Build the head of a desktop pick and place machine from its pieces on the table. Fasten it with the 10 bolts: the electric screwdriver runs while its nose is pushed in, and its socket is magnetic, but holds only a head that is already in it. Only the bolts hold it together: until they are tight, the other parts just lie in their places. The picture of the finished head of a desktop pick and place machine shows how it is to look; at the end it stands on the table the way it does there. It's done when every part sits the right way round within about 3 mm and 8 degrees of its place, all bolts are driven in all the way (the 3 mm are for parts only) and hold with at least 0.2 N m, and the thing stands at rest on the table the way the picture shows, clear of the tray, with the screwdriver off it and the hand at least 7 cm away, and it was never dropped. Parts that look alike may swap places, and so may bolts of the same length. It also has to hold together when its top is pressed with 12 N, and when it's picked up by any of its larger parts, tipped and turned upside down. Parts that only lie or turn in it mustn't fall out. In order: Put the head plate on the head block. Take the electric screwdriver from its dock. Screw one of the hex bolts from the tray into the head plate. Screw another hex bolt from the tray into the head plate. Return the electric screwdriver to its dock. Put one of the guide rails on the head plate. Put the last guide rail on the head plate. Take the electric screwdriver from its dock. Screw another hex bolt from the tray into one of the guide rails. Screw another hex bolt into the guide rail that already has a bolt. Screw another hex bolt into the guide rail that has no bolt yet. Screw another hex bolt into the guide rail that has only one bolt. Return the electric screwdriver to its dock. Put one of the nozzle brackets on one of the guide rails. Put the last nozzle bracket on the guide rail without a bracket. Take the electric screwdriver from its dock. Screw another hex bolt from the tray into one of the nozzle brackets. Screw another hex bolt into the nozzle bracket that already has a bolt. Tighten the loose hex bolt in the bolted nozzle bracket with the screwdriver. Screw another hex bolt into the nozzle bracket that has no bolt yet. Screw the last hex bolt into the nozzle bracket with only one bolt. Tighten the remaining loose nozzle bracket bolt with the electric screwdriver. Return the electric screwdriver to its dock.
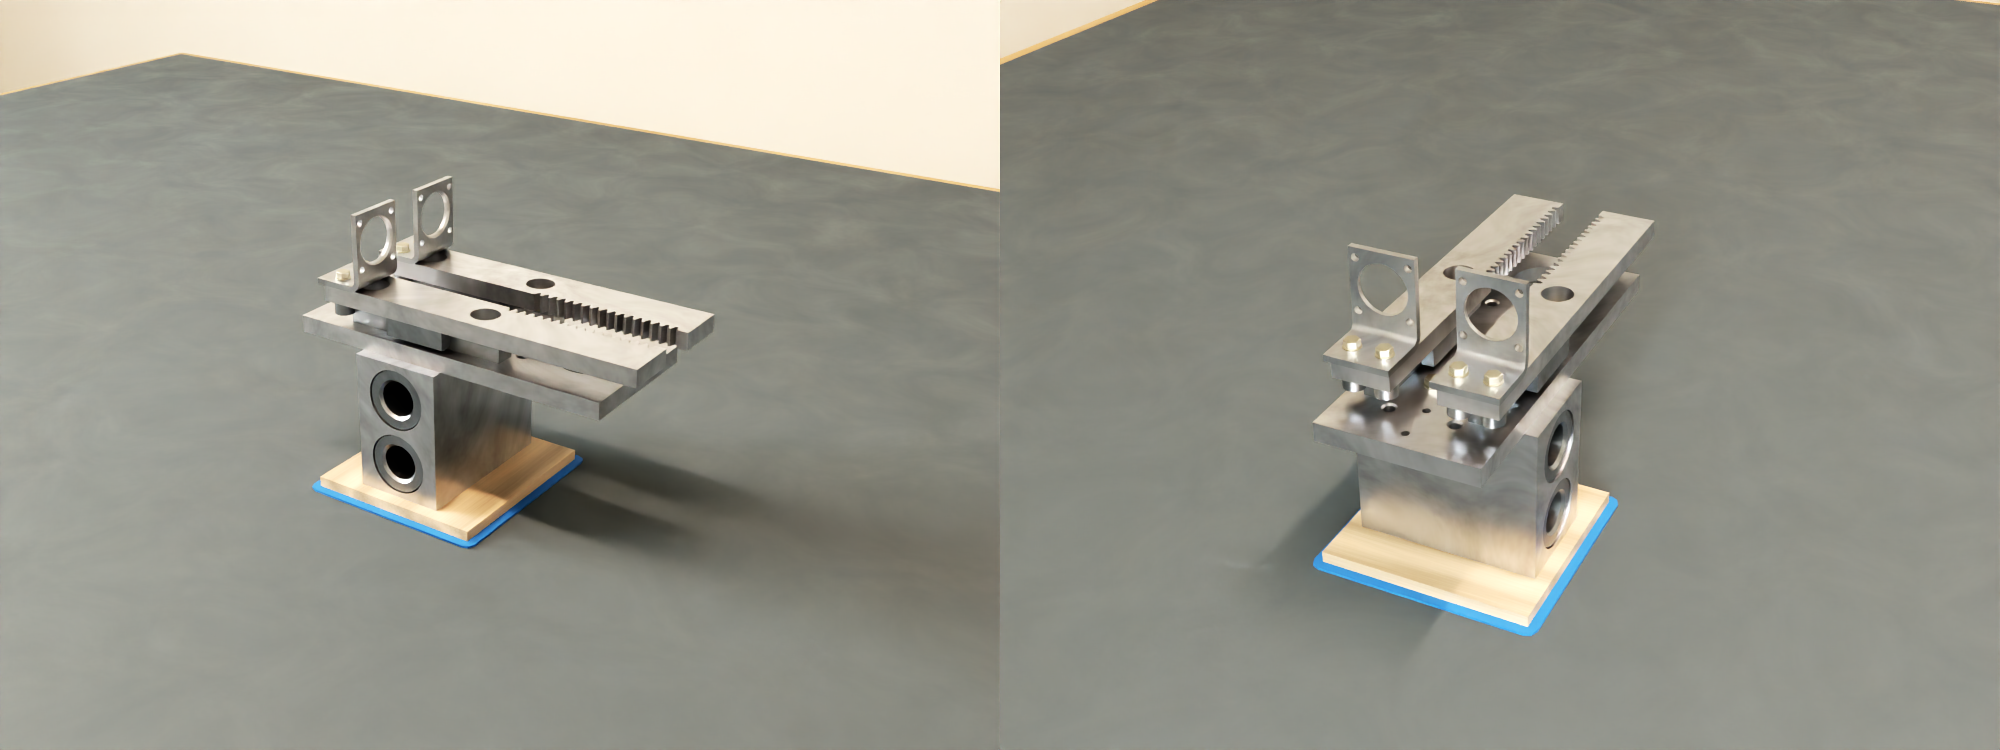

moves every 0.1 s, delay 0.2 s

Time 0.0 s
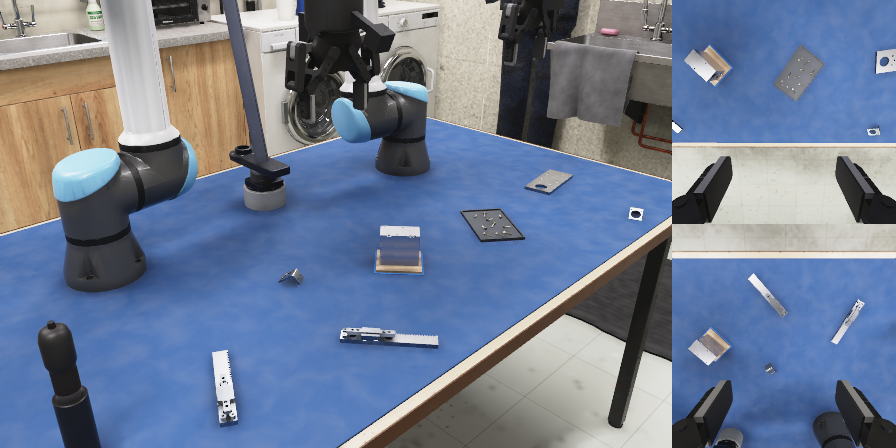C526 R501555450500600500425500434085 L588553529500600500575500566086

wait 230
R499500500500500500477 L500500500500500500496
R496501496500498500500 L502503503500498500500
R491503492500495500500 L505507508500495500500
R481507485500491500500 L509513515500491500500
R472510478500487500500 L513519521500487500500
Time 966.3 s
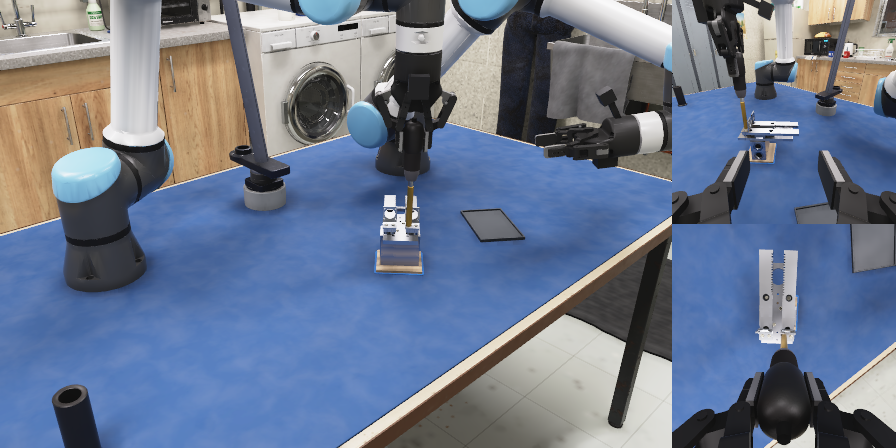C526 R534581497500600505600501494035 L600591521401514506506500600060

hold
R500503500
R500503500
R500504500
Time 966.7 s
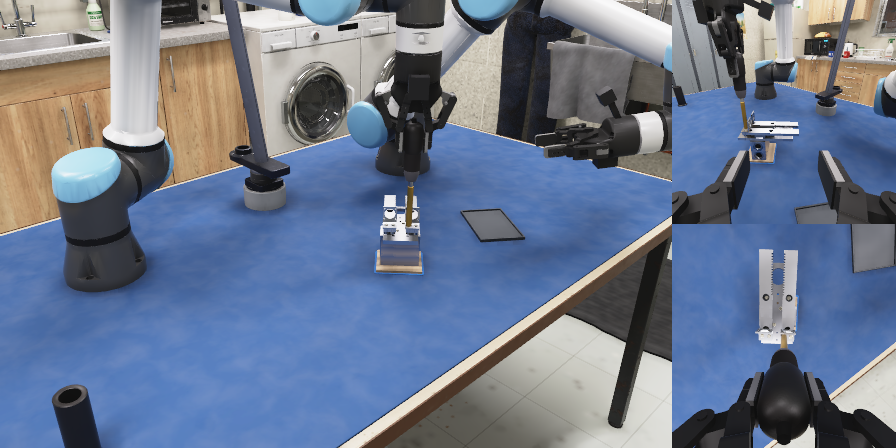C526 R534582497500600505600501495035 L600591521401514506506500600060

hold
hold
R500504500
hold
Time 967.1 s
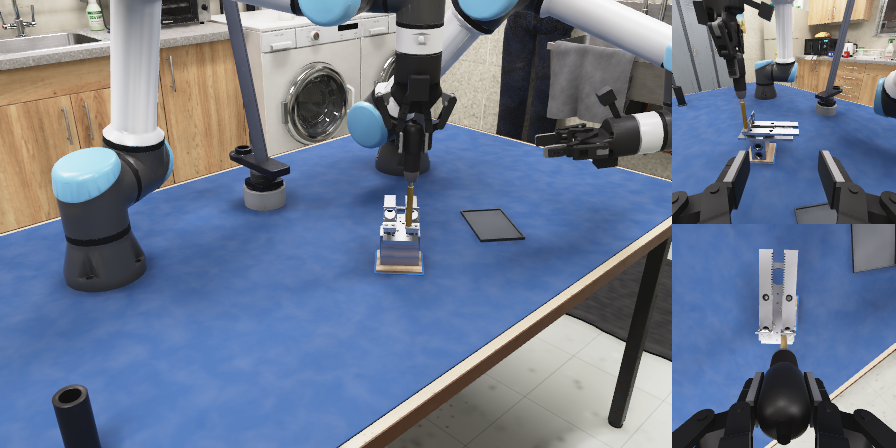C526 R534582497500600505600501494035 L600591521401514506506500600060

hold
hold
R500504500
hold
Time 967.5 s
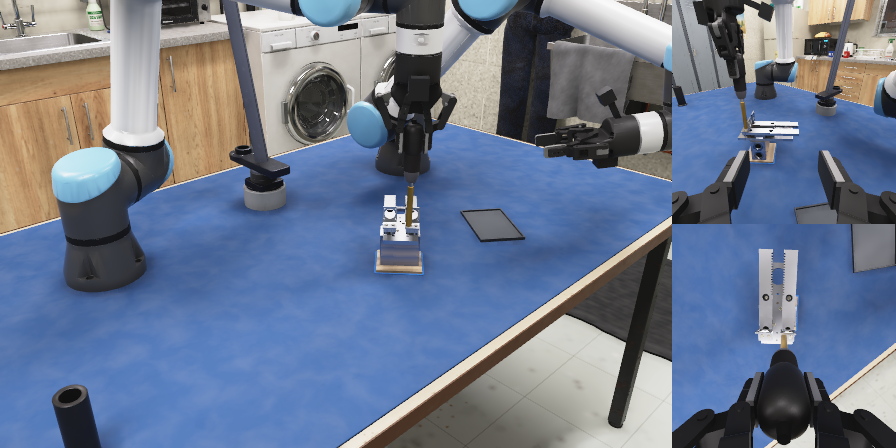C526 R534582497500600505600501494035 L600591521401514506506500600060

hold
R500504500
hold
hold
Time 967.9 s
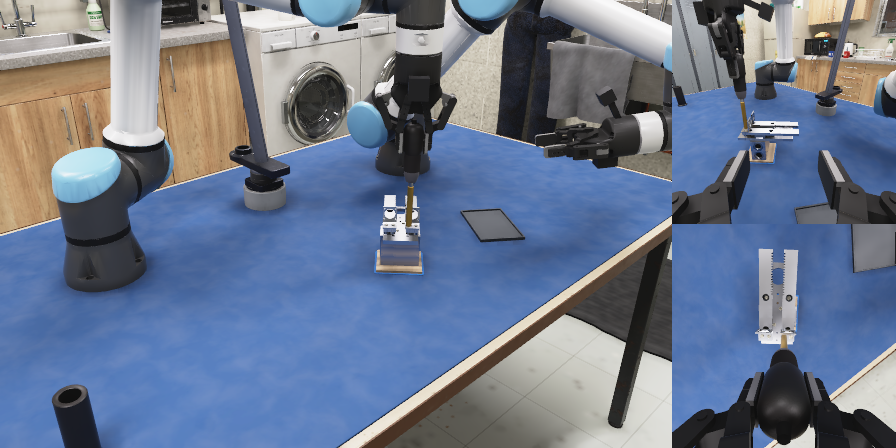C526 R534582497499600505600501494035 L600591521401514506506500600060

R500505500
hold
hold
R500504500
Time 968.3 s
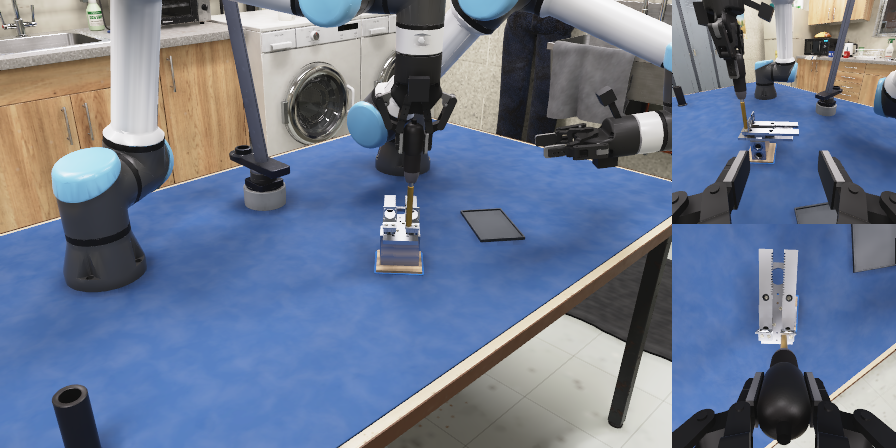C526 R534582497499600505600501494035 L600591521401514506506500600060

hold
hold
hold
hold
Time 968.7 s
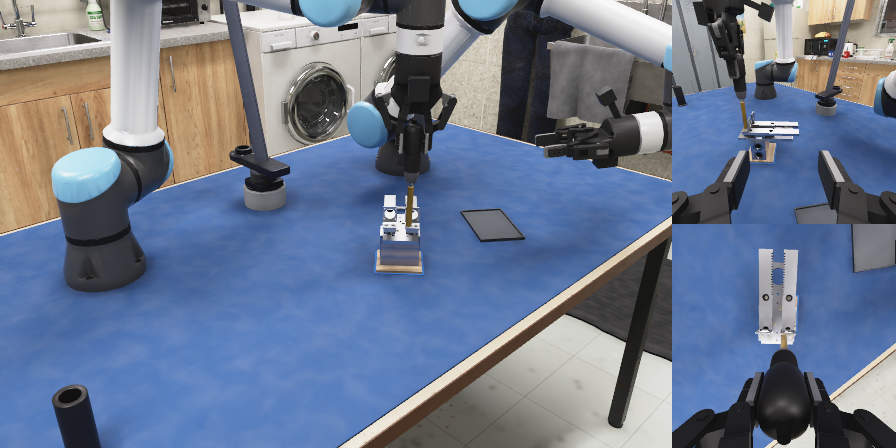C526 R534582497499600505600501494035 L600591521401514506506500600060

hold
hold
hold
hold
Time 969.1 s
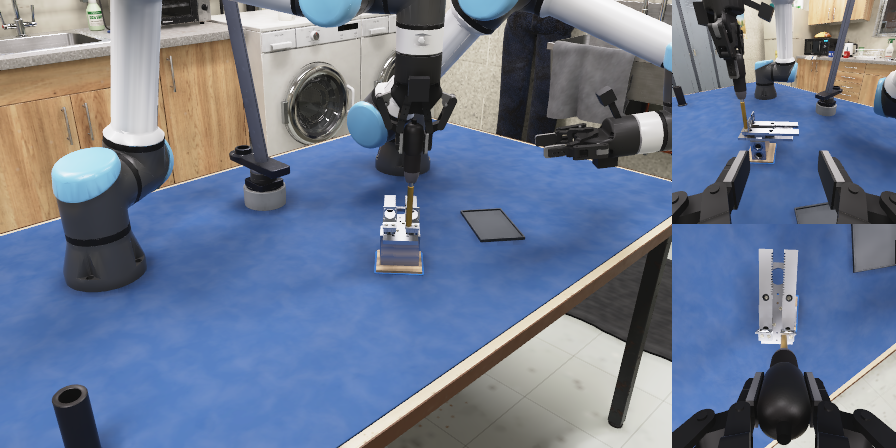C526 R534582497499600505600501494035 L600591521401514506506500600060

hold
hold
hold
hold
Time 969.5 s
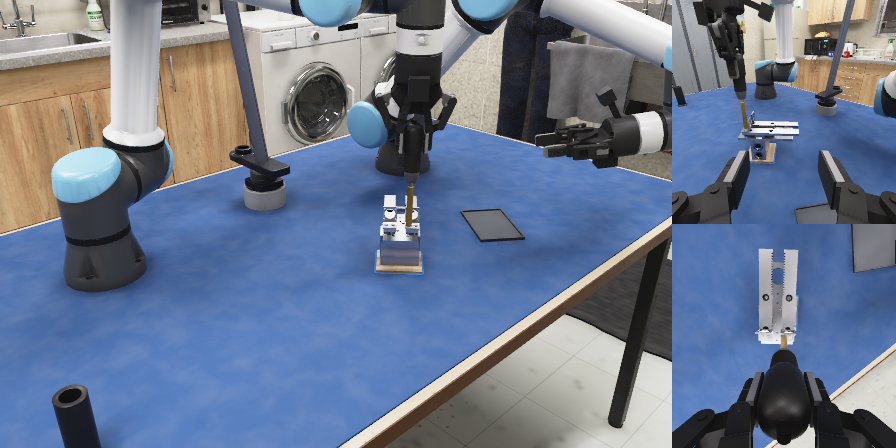C526 R534582497499600505600501494035 L600591521401514506506500600060

hold
hold
hold
hold
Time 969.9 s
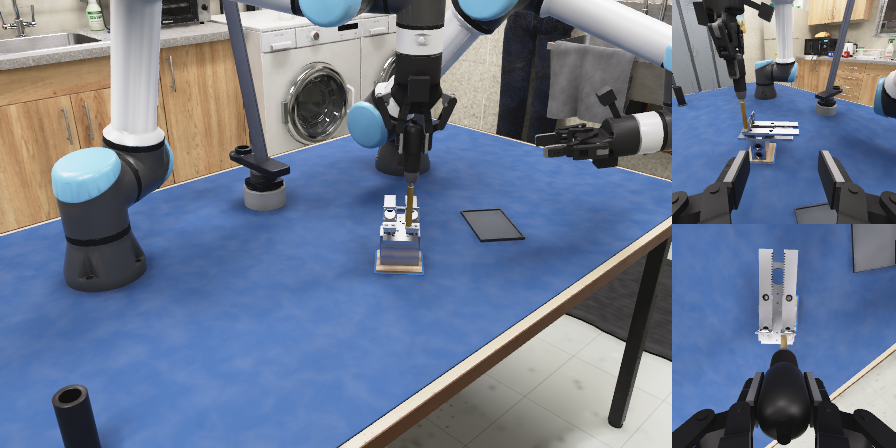C526 R534582497499600505600501494035 L600591521401514506506500600060

hold
hold
hold
hold
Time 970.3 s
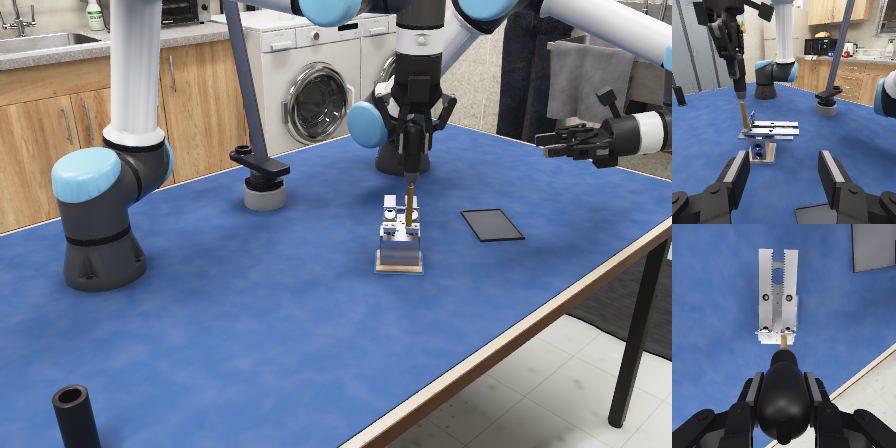C526 R534582497499600505600501494035 L600591521401514506506500600060

hold
hold
hold
hold
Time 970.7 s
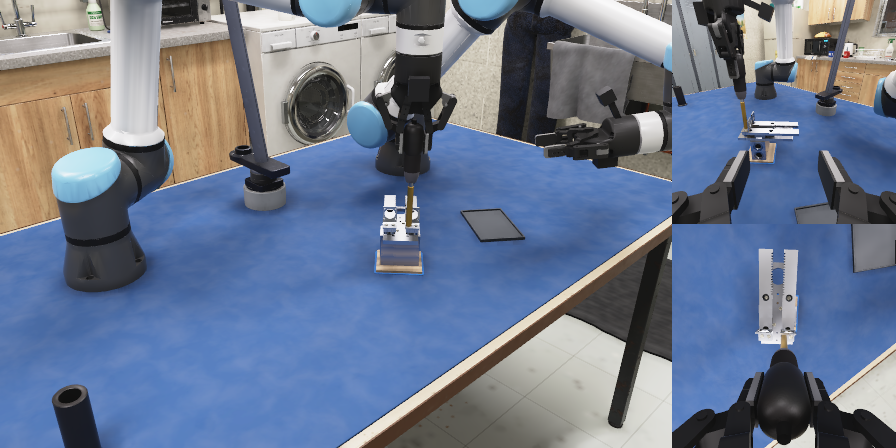C526 R534582497499600505600501494035 L600591521401514506506500600060

hold
hold
hold
hold
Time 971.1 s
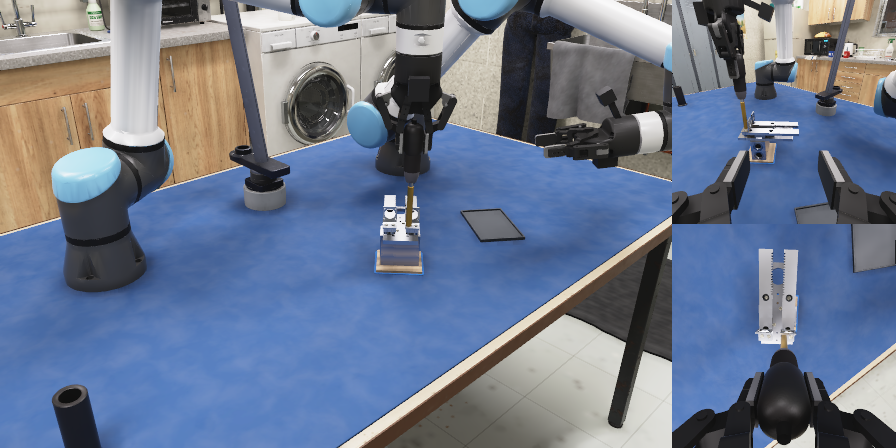C526 R534582497499600505600501494035 L600591521401514506506500600060

hold
hold
hold
hold
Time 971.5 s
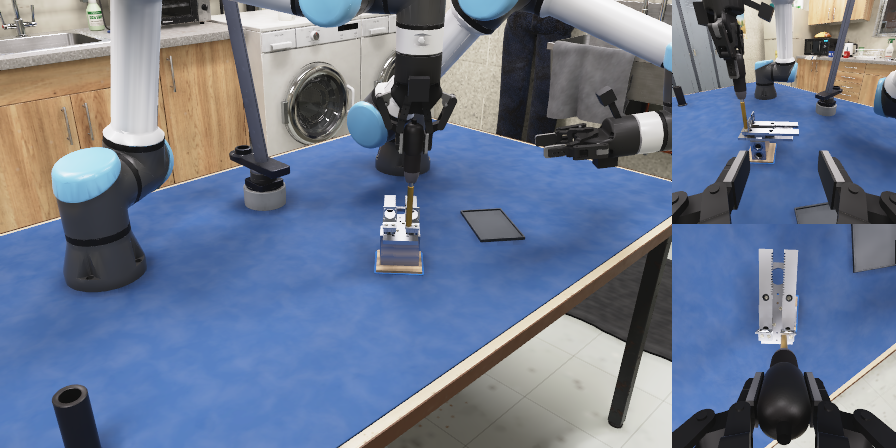C526 R534582497499600505600501494035 L600591521401514506506500600060

hold
hold
hold
hold
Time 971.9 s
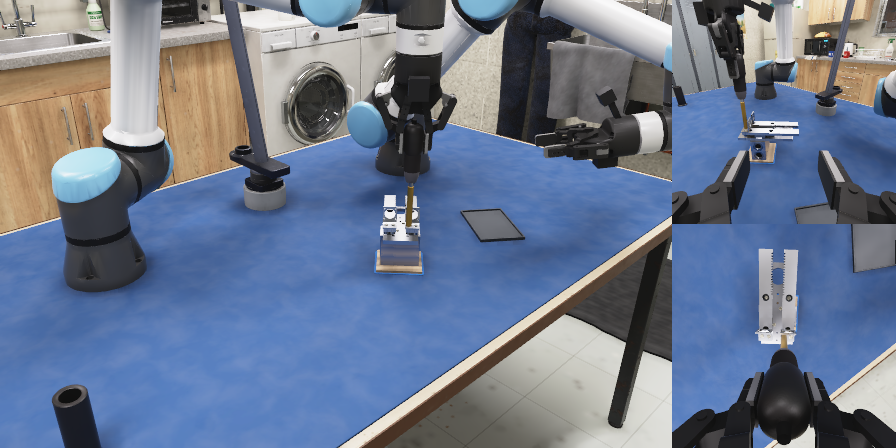C526 R534582497499600505600501494035 L600591521401514506506500600060

hold
hold
hold
hold
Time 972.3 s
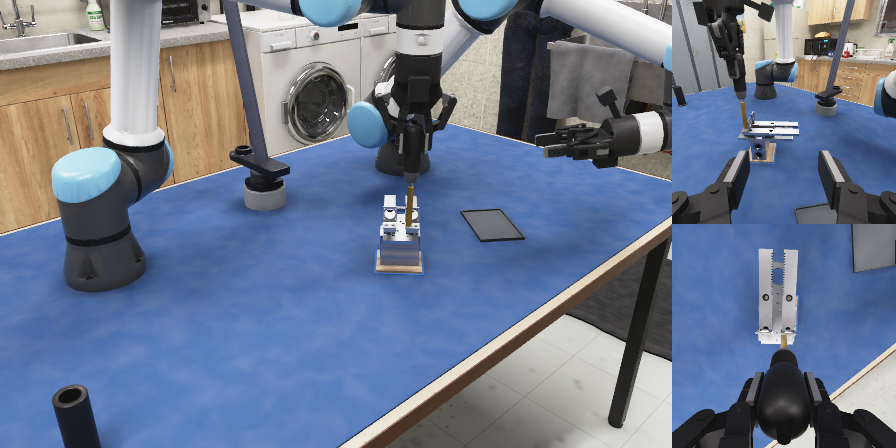C526 R534582497499600505600501494035 L600591521401514506506500600060

hold
hold
hold
hold
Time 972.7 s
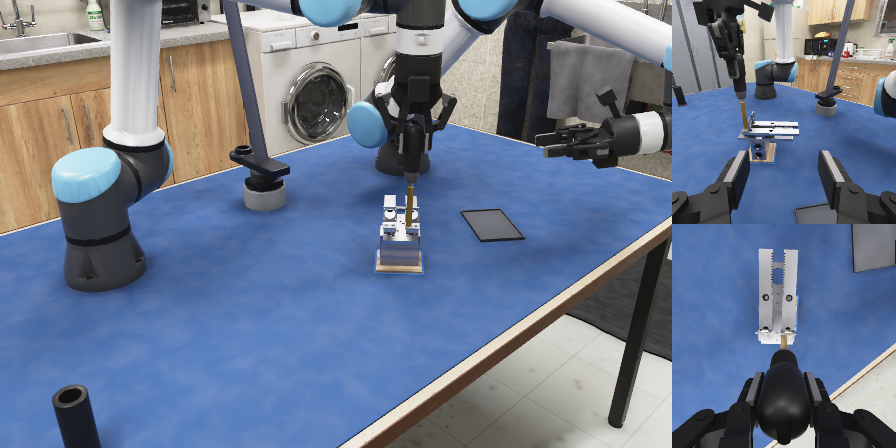C526 R534582497499600505600501494035 L600591521401514506506500600060

hold
hold
hold
hold
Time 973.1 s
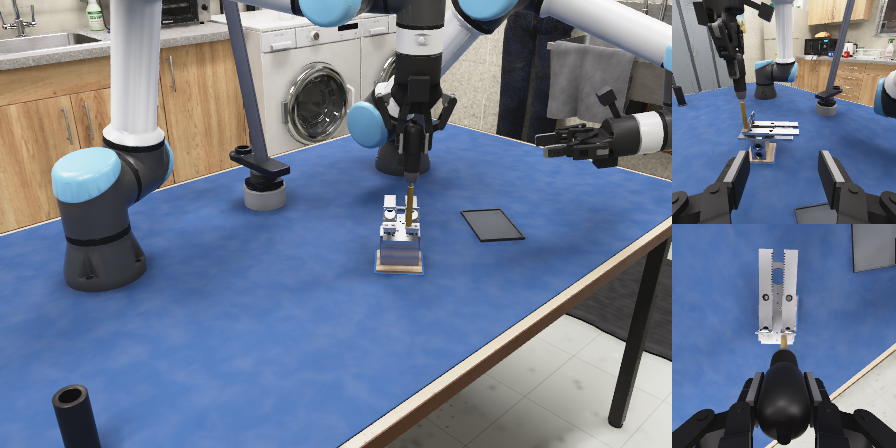C526 R534582497499600505600501494035 L600591521401514506506500600060

hold
hold
hold
hold
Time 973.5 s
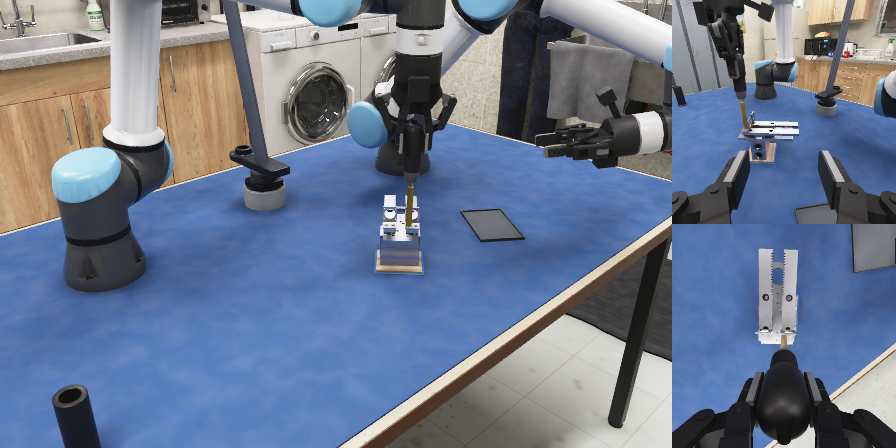C526 R534582497499600505600501494035 L600591521401514506506500600060

hold
hold
hold
hold
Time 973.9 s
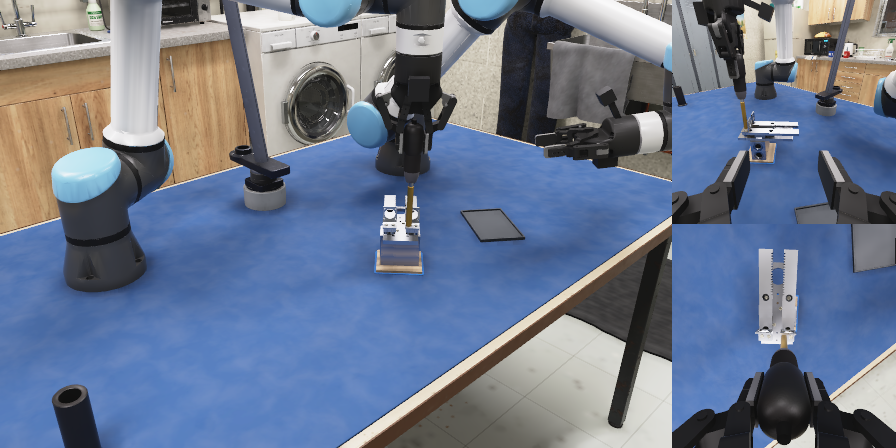C526 R534582497499600505600501494035 L600591521401514506506500600060

hold
hold
hold
hold
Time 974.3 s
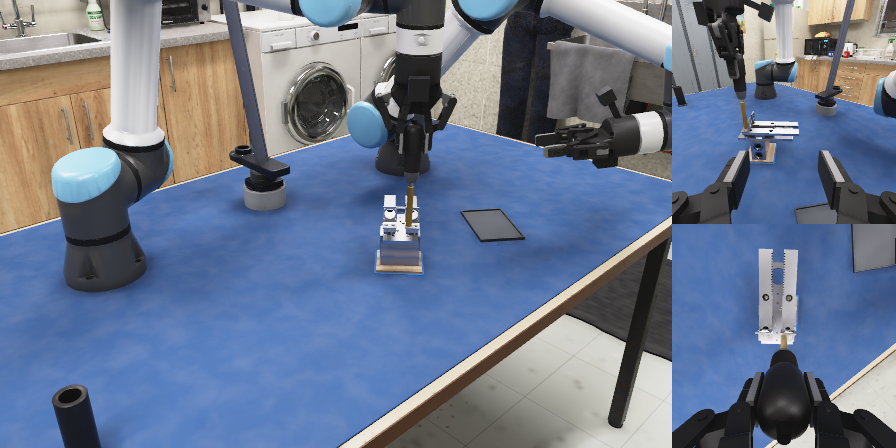C526 R534582497499600505600501494035 L600591521401514506506500600060

hold
hold
hold
hold
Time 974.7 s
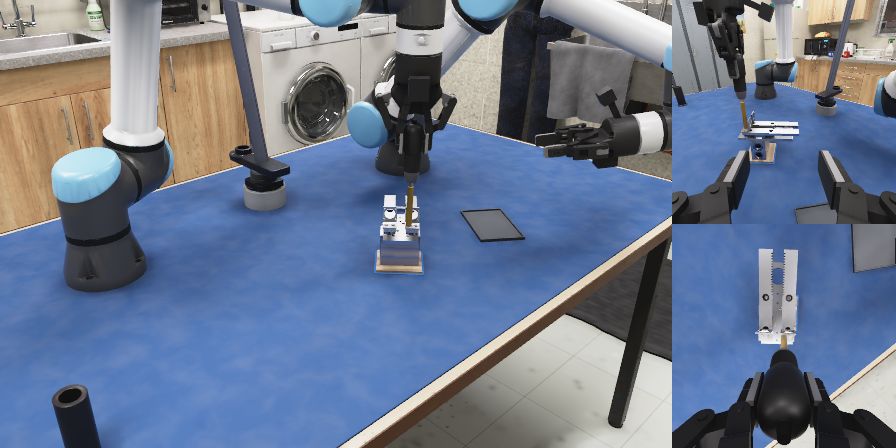C526 R534582497499600505600501494035 L600591521401514506506500600060

hold
hold
hold
hold
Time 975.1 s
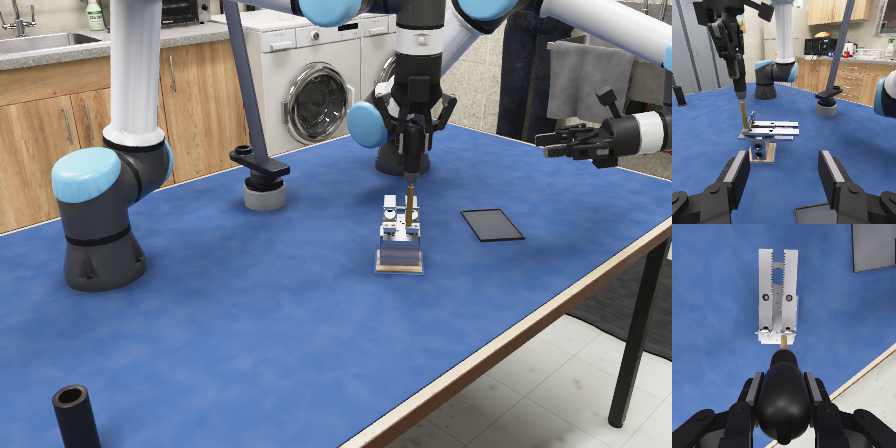C526 R534582497499600505600501494035 L600591521401514506506500600060

hold
hold
hold
hold
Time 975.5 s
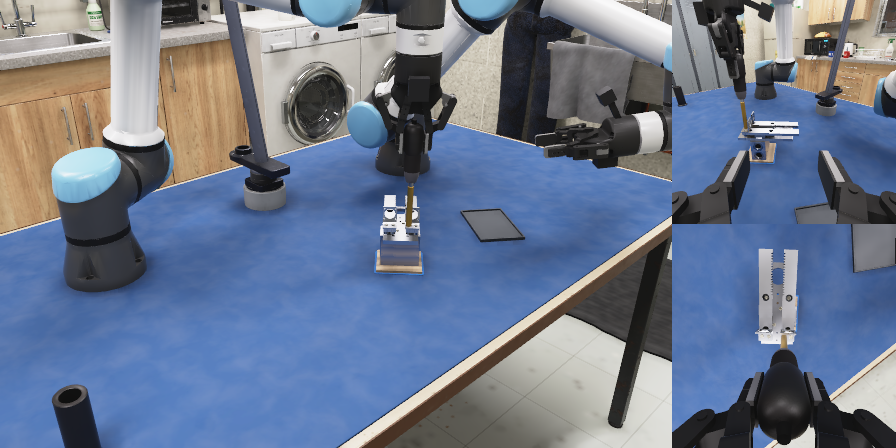C526 R534582497499600505600501494035 L600591521401514506506500600060

hold
hold
hold
hold
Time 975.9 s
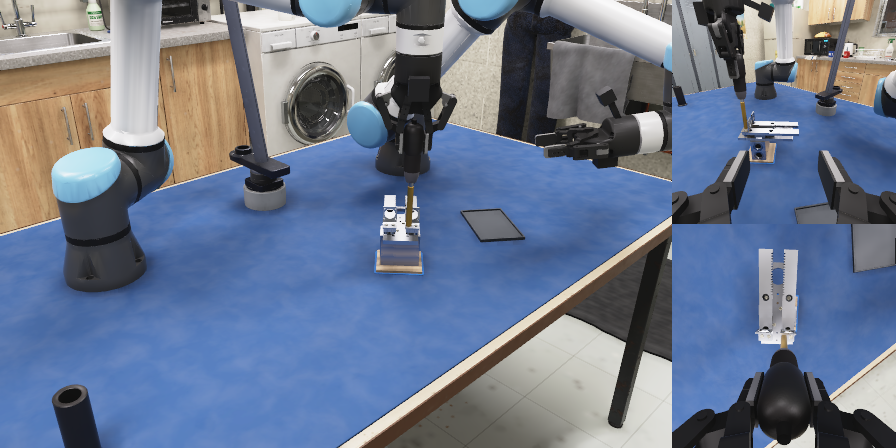C526 R534582497499600505600501494035 L600591521401514506506500600060

hold
hold
hold
hold
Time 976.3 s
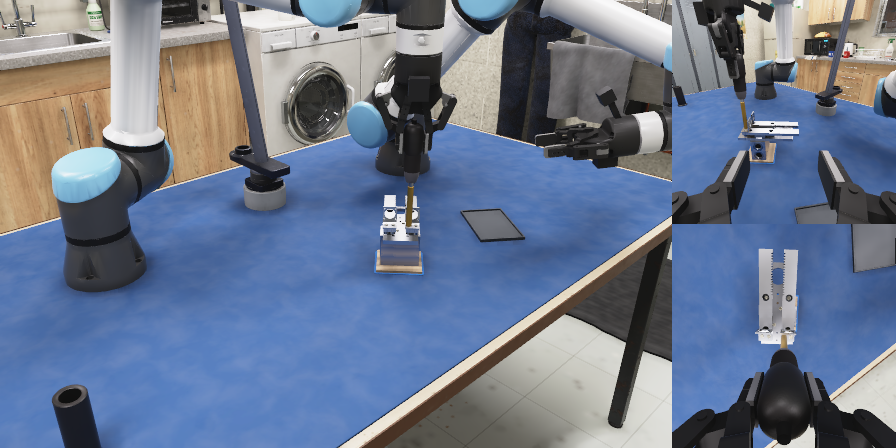C526 R534582497499600505600501494035 L600591521401514506506500600060

R500503500
R500501500
R499495500
R499488500
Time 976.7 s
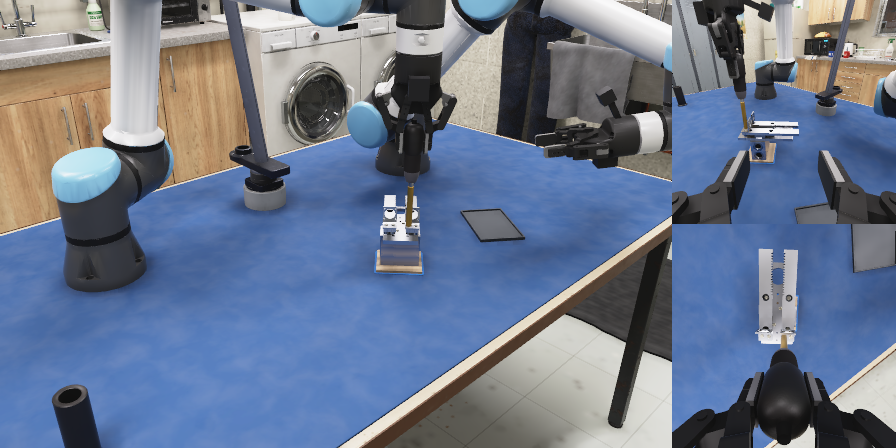C526 R534582497499600505600501494035 L600591521401514506506500600060

R500481500
R500474500
R498475498500501500500
R495479495500503500500
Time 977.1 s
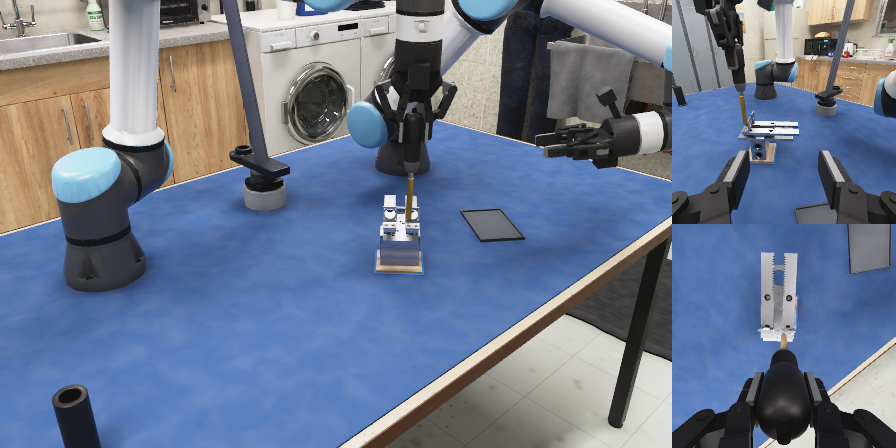C526 R534574497499600504600501494035 L600591521401514506506500600060

R489485488500506500500
R482491481500510500500
R475496474500514500500
R470500471500516501500
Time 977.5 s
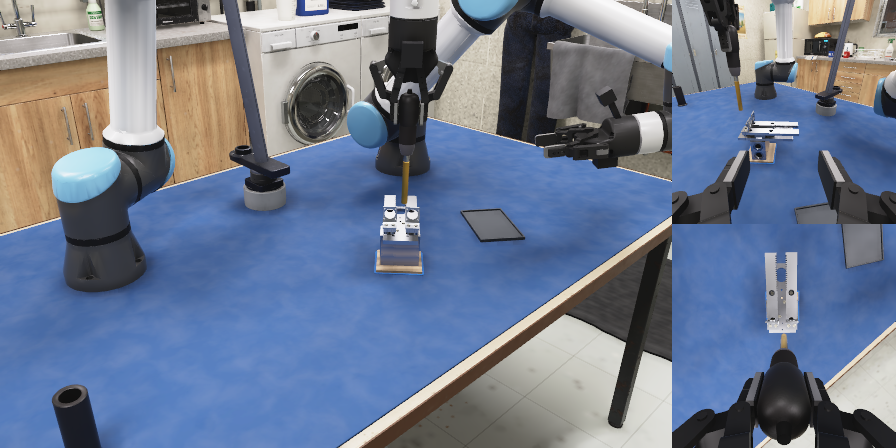C526 R529568492500600504599500484035 L600591521401514506506500600060

R469500470500516501500
R469499470500516500500
R470500470499517500500
R469500469499517501500
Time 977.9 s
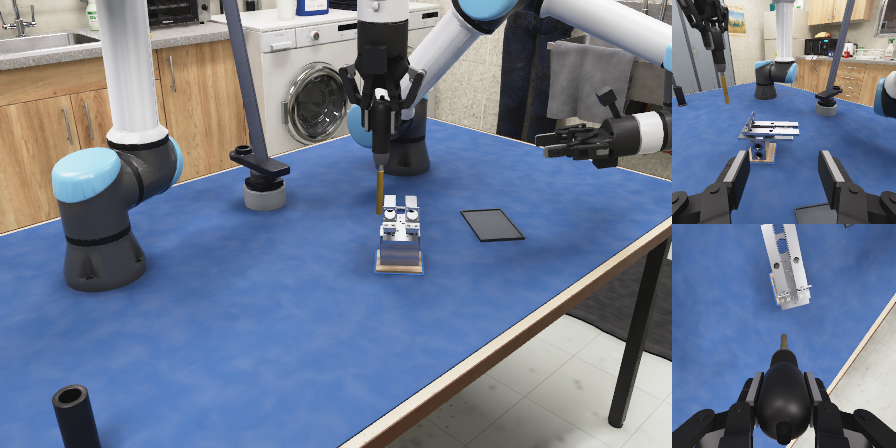C526 R516568479501600505592501461035 L600591521401514506506500600060

R470500469500516501500
R469500469500517501500
R470500470499517501500
R470500470499516501500
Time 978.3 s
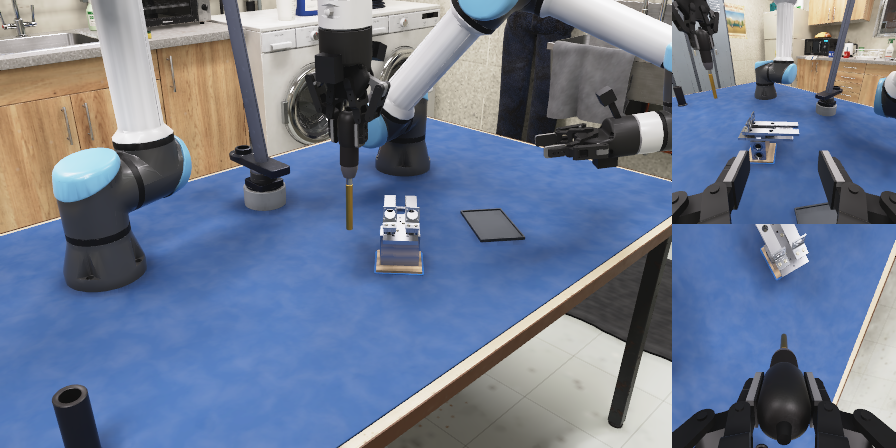C526 R502569465502600505578501438035 L600591521401514506506500600060

R469500469499516500500
R469499468499517500500
R469499468500517501500
R468499469500517501500
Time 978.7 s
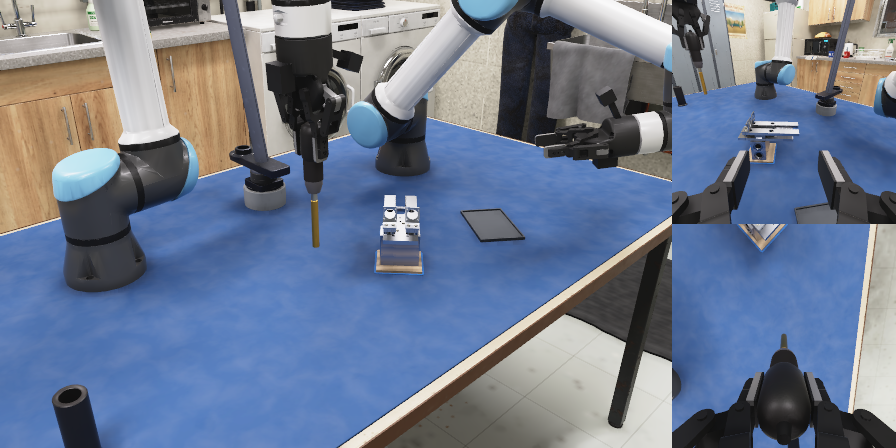C526 R489569452504600503560500420035 L600591521401514506506500600060

R468500469499517501500
R468500468499517501500
R469500469500516501500
R468500469500516501500
